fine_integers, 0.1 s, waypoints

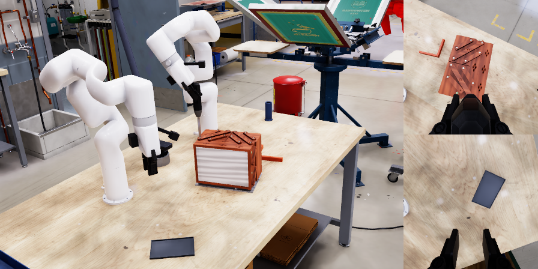R 399 -450 290, 0 0 -100, 88 -47 0, 34. L 284 -42 398, 47 25 -84, 49 -87 1, 32. Camera 1299 -1315 907, -57 73 -39, 80 59 -7
39929,-45038,28970,26899,16226,-28,3448,28432,-4168,39808,-28039,-7296,-8170,3177

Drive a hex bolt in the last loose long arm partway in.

39910,-44994,28993,27021,16065,53,3447,28388,-4169,39669,-28052,-7225,-8062,0
